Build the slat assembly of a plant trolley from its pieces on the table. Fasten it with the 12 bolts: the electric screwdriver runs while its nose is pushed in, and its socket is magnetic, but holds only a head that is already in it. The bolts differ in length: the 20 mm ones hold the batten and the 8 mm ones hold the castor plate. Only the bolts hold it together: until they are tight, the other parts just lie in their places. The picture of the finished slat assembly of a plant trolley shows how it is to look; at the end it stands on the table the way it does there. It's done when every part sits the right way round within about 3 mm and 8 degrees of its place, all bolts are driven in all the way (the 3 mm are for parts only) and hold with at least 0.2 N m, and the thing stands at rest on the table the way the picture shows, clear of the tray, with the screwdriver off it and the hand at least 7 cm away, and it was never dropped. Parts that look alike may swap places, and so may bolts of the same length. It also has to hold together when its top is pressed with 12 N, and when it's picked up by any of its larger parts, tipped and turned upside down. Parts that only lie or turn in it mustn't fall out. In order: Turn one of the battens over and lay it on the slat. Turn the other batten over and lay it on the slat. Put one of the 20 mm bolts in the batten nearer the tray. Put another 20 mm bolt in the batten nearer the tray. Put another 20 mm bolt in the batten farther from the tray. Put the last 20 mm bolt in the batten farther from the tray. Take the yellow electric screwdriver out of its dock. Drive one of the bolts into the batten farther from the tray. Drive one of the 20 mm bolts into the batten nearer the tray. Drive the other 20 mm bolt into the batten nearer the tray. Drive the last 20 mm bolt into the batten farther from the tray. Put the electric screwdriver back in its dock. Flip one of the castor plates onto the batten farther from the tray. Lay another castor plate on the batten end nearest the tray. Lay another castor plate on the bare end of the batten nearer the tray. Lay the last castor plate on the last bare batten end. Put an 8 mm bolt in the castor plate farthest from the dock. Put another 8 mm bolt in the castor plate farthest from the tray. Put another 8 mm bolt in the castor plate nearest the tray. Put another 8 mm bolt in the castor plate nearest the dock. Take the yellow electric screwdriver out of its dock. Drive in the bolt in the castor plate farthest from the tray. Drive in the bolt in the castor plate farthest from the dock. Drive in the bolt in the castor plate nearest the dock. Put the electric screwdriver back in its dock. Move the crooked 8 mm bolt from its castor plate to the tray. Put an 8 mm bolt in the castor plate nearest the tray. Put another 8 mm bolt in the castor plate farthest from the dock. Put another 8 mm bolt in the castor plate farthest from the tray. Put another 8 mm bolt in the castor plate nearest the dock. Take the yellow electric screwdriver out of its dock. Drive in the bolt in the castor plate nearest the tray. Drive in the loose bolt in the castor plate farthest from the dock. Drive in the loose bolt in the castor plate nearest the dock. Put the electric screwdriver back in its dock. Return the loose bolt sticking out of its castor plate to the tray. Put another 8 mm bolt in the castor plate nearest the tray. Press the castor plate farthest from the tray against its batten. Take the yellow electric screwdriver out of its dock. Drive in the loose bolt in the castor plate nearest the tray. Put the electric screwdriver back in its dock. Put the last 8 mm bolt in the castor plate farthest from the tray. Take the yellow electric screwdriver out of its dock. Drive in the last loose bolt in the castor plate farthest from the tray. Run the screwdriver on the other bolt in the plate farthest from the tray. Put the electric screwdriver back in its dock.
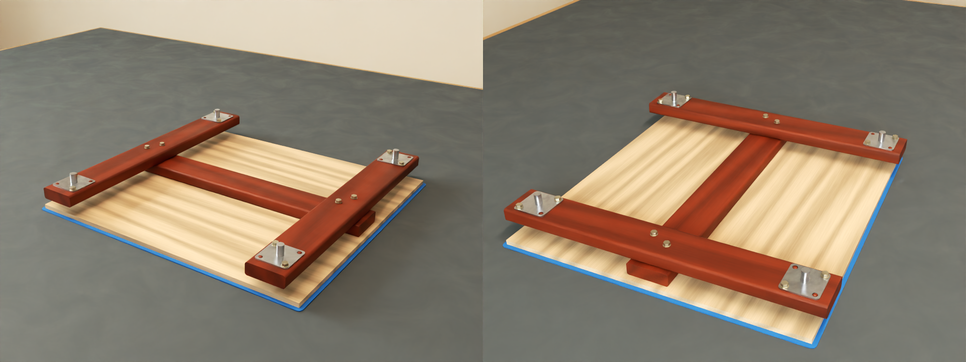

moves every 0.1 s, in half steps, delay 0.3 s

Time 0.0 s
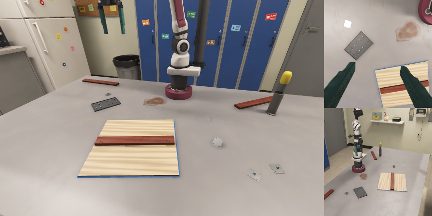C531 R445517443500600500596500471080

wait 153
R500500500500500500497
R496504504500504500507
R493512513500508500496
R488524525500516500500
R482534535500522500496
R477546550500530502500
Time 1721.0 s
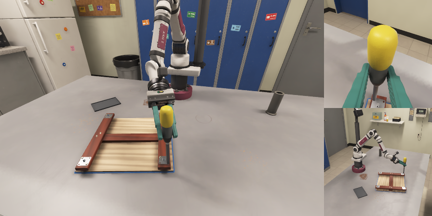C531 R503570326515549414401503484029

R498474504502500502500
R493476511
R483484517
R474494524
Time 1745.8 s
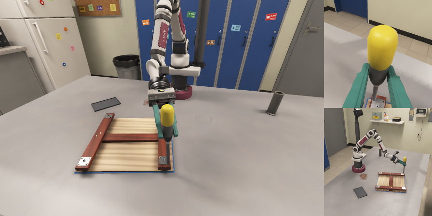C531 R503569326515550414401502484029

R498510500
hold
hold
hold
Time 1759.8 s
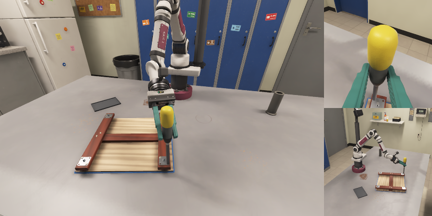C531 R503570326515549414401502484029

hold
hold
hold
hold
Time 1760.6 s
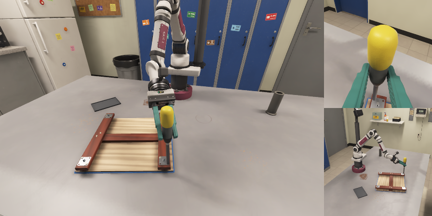C531 R503570326515549414401502484029

R502502500
R502504500
R502506500
hold
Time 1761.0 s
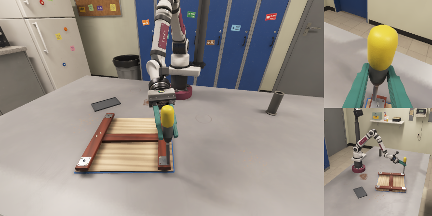C531 R503570326514550414401501484029

R502506500
R502506500
R502506500
hold
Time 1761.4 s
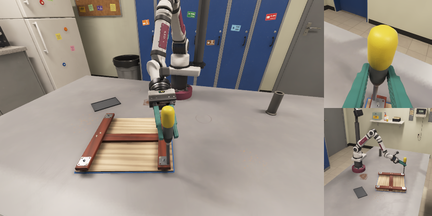C531 R503570326514550414401501484029

R500506500
hold
hold
hold
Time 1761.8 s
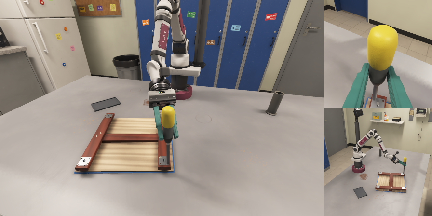C531 R503570326514550414401501484029

hold
hold
hold
hold
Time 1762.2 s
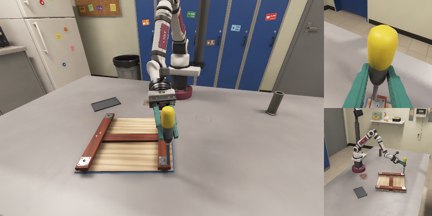C531 R503570326514550414401501484029

hold
hold
hold
hold
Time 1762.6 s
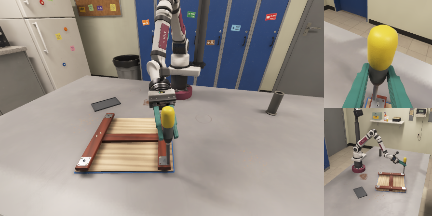C531 R503570326514550414401501484029

hold
hold
hold
hold
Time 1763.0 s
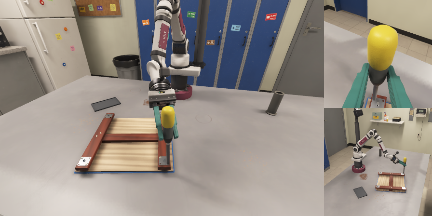C531 R503570326514550414401501484029

hold
hold
hold
hold
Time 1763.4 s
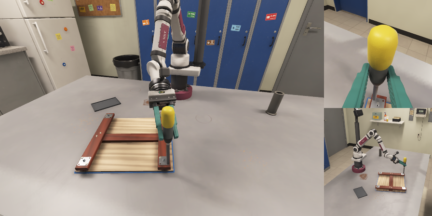C531 R503570326514550414401501484029

hold
hold
hold
hold
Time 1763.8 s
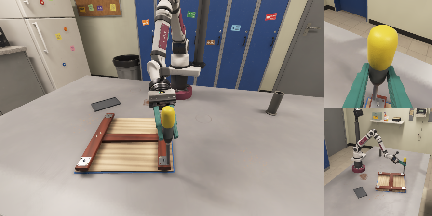C531 R503570326514550414401501484029

hold
hold
hold
hold
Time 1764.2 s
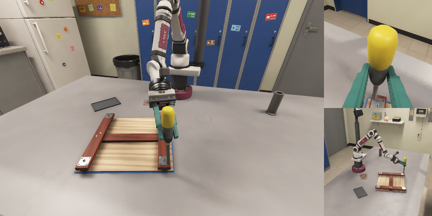C531 R503570326514550414401501484029

hold
hold
hold
hold
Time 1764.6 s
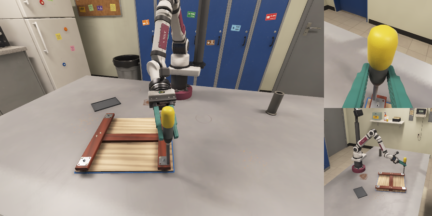C531 R503570326514550414401501484029

hold
hold
hold
hold
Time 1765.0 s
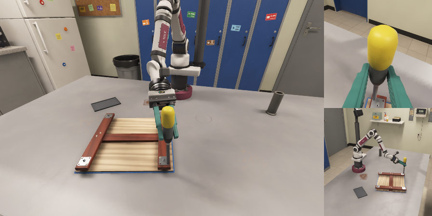C531 R503570326514550414401501484029

hold
hold
hold
hold
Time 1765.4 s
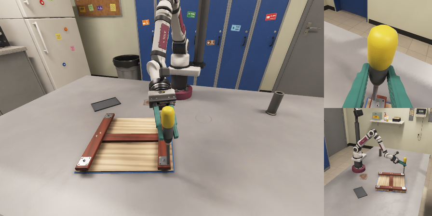C531 R503570326514550414401501484029

hold
hold
hold
hold
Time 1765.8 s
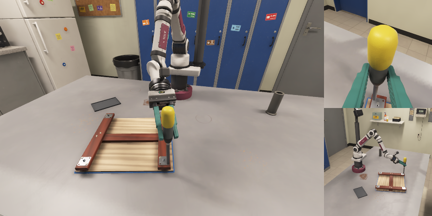C531 R503570326514550414401501484029

hold
hold
hold
hold
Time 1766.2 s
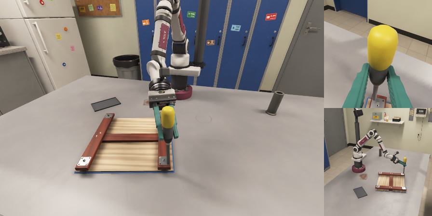C531 R503570326514550414401501484029

hold
hold
hold
hold
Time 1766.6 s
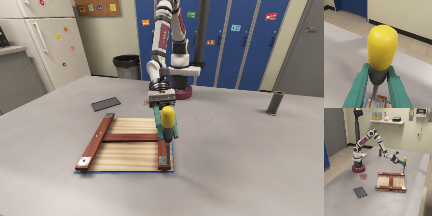C531 R503570326514550414401501484029

hold
hold
hold
hold
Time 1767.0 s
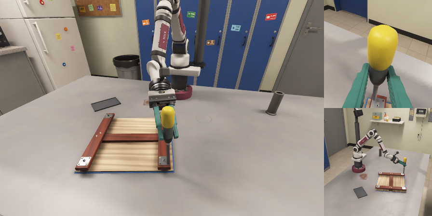C531 R503570326514550414401501484029

hold
hold
hold
hold
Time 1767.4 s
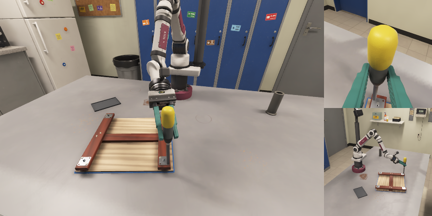C531 R503570326514550414401501484029

hold
hold
hold
hold
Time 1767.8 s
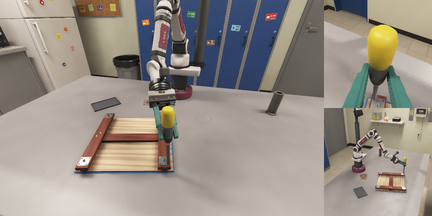C531 R503570326514550414401501484029

hold
hold
hold
R502504500
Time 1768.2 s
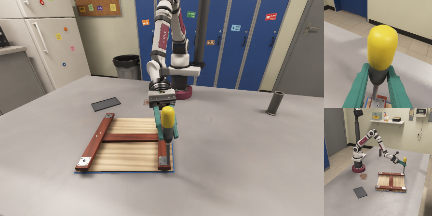C531 R503570326514550414401501484029

R502500500
R502498502
R500494502
R500488502
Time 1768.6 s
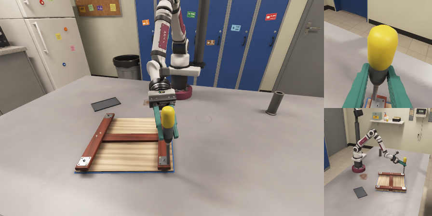C531 R503570326514550414401501484029

R498480502
R496476502
R490476507
R481484515
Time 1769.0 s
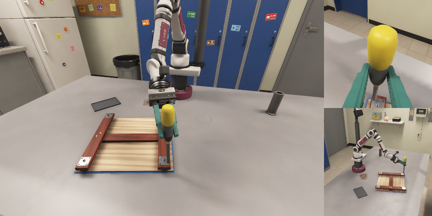C531 R503568326514550415401501484029

R474492524
R474502524
R479508519
R489516511
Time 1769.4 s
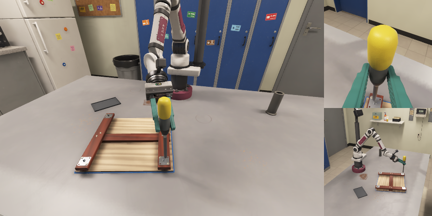C531 R500565330515550415401501484029

R494518504
R500516500
R502512500
R502510502
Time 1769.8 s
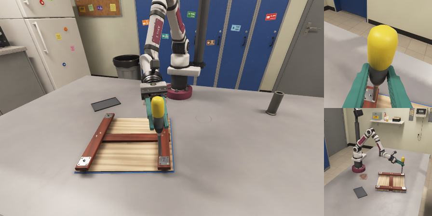C531 R497567332515550414401501484029

R500508504
R500508502
R500506500
hold
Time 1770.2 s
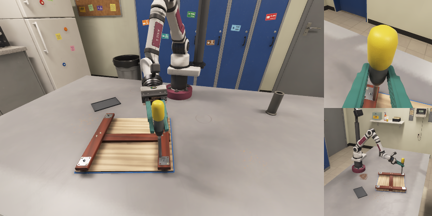C531 R497570332514549414401501484029

R500506500
hold
R502506500
R502508500
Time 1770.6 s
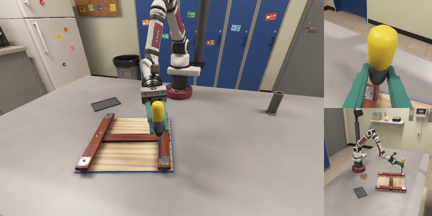C531 R497570332515549414401501484029

hold
hold
R502504500
hold
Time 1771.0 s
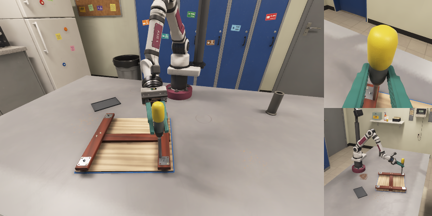C531 R497571332514550414401501484029

hold
hold
hold
hold
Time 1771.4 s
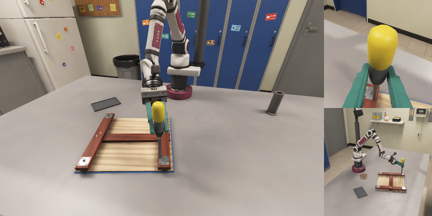C531 R497570332514550414401501484029

hold
hold
hold
hold
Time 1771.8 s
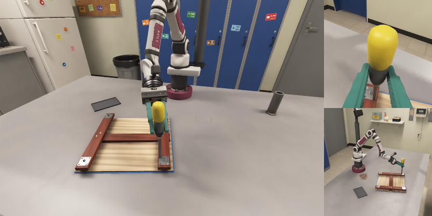C531 R497570332514550414401501484029

hold
hold
hold
hold
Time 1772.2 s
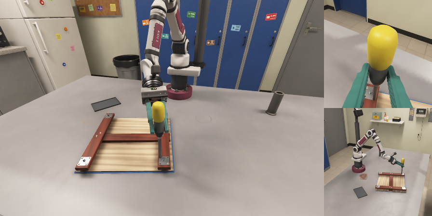C531 R497570332514550414401501484029

hold
hold
hold
hold
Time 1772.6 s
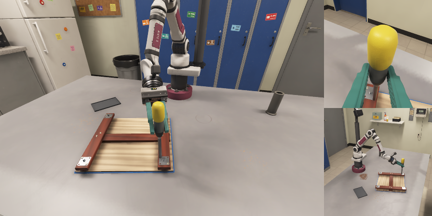C531 R497570332514550414401501484029

hold
hold
hold
hold
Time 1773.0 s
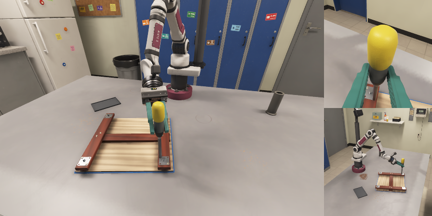C531 R497570332514550414401501484029

hold
hold
hold
hold
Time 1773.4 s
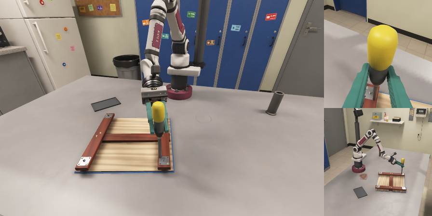C531 R497570332514550414401501484029

hold
hold
hold
R502502500
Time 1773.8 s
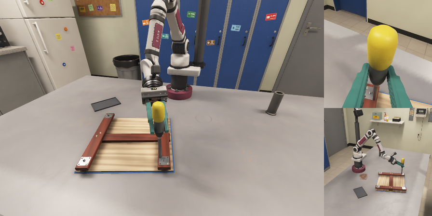C531 R497570332514550414401501484029

R502500502
R502496502
R502492500
R502486500
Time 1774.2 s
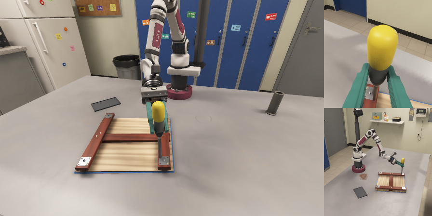C531 R497570332514550414401501484029

R502480500
R504476496
R511478487
R521482479
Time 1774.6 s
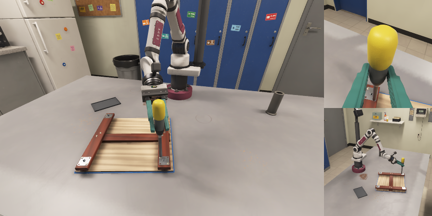C531 R498568332514550415401501484029

R524492474498500500500
R522504476
R515512485
R508518493
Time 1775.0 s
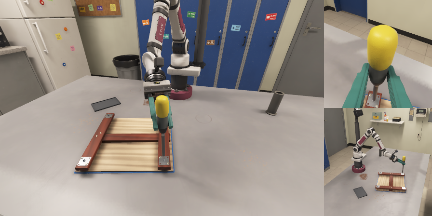C531 R501565328514550415401501484029

R502518498
R500514500
R500510502
R500510502
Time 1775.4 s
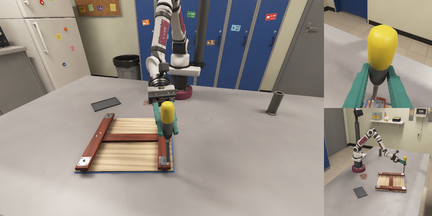C531 R503568326514549414401501484029

R500508502
R500506500
R500506500
R500508502
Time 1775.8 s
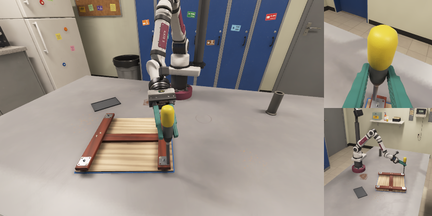C531 R503570326514549414401501484029

hold
hold
R500506500
hold
